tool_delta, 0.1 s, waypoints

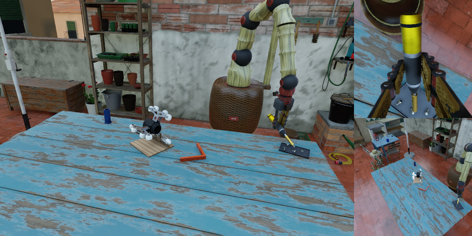R 600 569 1210, 8 97 22, 95 -14 28, 30. Base. Camera 664, 1 41 91, 100 -2 0

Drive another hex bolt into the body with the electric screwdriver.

R501500500500500500470 B500500500
